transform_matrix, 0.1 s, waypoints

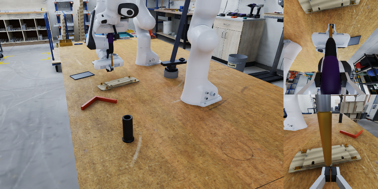R 402 -90 79, -4 96 -26, 100 4 -1, 2. L 397 -79 293, 4 -48 -88, 100 9 0, 34. Camera 692 1173 509, -33 -84 -44, -93 37 0
right matrix: -0.005 0.999 -0.041 0.402 0.260 0.041 0.965 -0.090 0.966 -0.006 -0.260 0.079; gripper: 0.002
left matrix: -0.075 0.996 0.043 0.397 0.874 0.086 -0.478 -0.079 -0.480 0.001 -0.877 0.293; gripper: 0.034

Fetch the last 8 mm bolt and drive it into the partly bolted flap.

right matrix: -0.009 0.999 -0.050 0.402 0.268 0.050 0.962 -0.090 0.963 -0.005 -0.268 0.078; gripper: 0.000
left matrix: -0.076 0.996 0.043 0.397 0.875 0.087 -0.476 -0.079 -0.478 0.002 -0.879 0.294; gripper: 0.000
